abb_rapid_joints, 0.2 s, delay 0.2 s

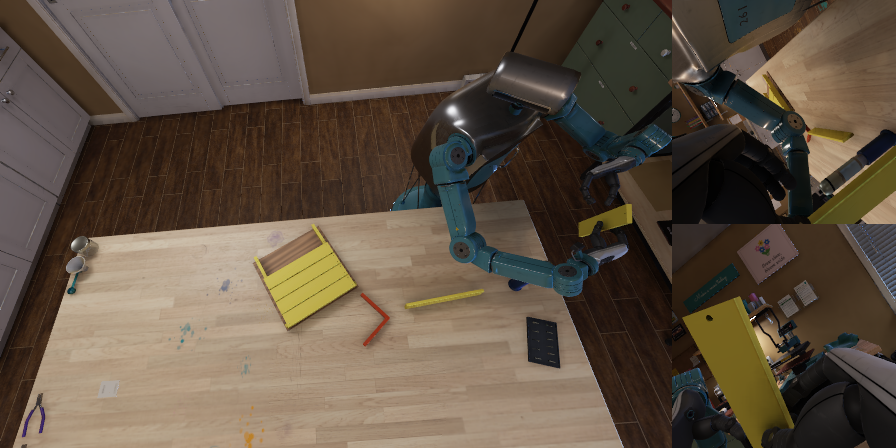R joints 68 20 -25 79 117 -74 20, 545 -40 311, -62 77 -16, 75 64 19, 5, tips 15 36 124, 21 56 125, 5 57 124. L joints 68 27 -25 120 94 -77 -95, 483 28 302, 66 -67 -36, 74 65 15, 27, tips 15 -26 124, 21 -68 125, 4 -68 125. Torso joints 188. Base. Camera 473 -873 1157, -41 21 -89, 55 83 -6
T_ROB_R: MoveAbsJ [68.0,20.1,-24.6,78.7,116.8,-73.9,19.6], vmax, fine, tool0;
T_ROB_R: g_MoveTo 5.3;
T_ROB_R: Set_thumb [15.2,36.5,123.9];
T_ROB_R: Set_index [20.8,56.2,125.0];
T_ROB_R: Set_middle [4.9,57.4,124.4];
T_ROB_L: MoveAbsJ [67.6,27.2,-24.9,120.3,93.7,-76.8,-95.4], vmax, fine, tool0;
T_ROB_L: g_MoveTo 27.3;
T_ROB_L: Set_thumb [14.9,-25.5,124.3];
T_ROB_L: Set_index [21.0,-67.7,125.2];
T_ROB_L: Set_middle [4.3,-67.9,125.4];
Set_torso [188.3];
Set_base [0.0,0.0,0.0];

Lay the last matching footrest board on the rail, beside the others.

T_ROB_R: g_MoveTo 0.0;
T_ROB_R: Set_thumb [17.2,54.1,117.5];
T_ROB_R: Set_index [20.1,44.2,120.0];
T_ROB_R: Set_middle [5.0,52.2,122.2];
T_ROB_L: MoveAbsJ [66.9,23.8,-28.2,115.4,90.3,-74.8,-101.4], vmax, fine, tool0;
T_ROB_L: Set_thumb [14.7,-25.5,124.6];
T_ROB_L: Set_index [20.9,-67.9,125.2];
T_ROB_L: Set_middle [4.3,-68.1,125.5];
Set_base [-0.1,-0.1,0.0];
